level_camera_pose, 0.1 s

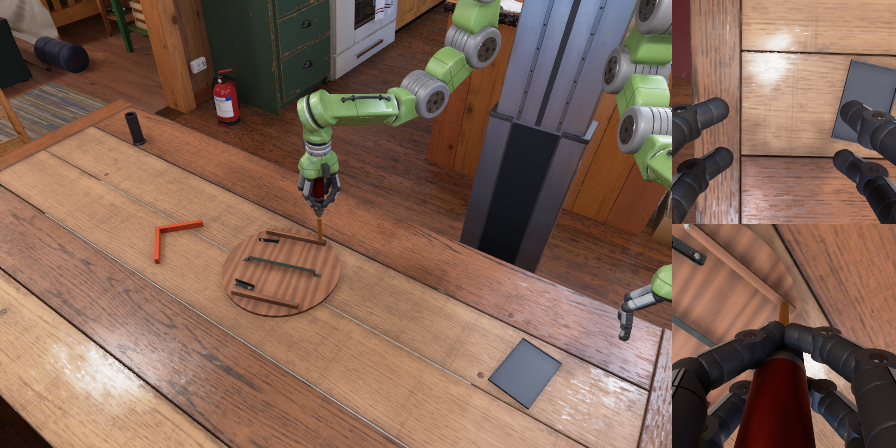R -46 783 945, -1 100 -1, 91 1 42, 0, tips 20 -5 145, 18 7 145, -18 7 145, -18 -9 145. L 542 709 473, -17 96 -24, -83 -1 56, 70, tips 19 43 145, 18 -43 145, -18 -43 145, -18 43 146. Base. Camera 1710, 0 68 74, 100 0 0
R489696486499600499591501542000t500500500i500500500m500500500r500500500 L636677368483596476417499556070t500500500i500500500m500500500r500500500 B500500500

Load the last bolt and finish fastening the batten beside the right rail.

R489696486499600500591501542000t498509496i500487494m500488494r500513494 L635677368483596476417499556070t500500501
